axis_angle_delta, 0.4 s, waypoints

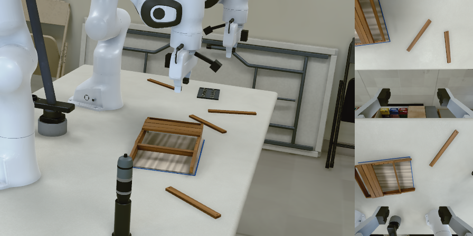R 490 -168 294, 0 0 -100, 0 -100 0, 80. L 557 295 303, 1 0 -100, 1 100 0, 76. Camera 830 -1692 751, -21 92 -34, 97 25 8

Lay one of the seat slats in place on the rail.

left position: -1.5 3.2 -6.0; rotation: 0.00 0.00 -1.00 9.5; gripper: 4.0
